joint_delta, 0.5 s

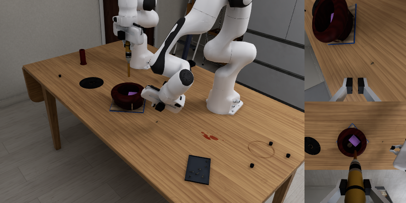R joints 52 -2 -7 119 0 63 45, 438 23 349, 1 1 -100, 0 100 1, 29. L joints -42 7 49 153 65 36 -10, 449 252 116, 2 -61 -80, -66 59 -47, 9. Camera 1236 1090 859, -57 -63 -53, -75 66 3

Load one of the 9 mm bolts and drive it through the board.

R471433482588485484461471 L686521406537065268631501
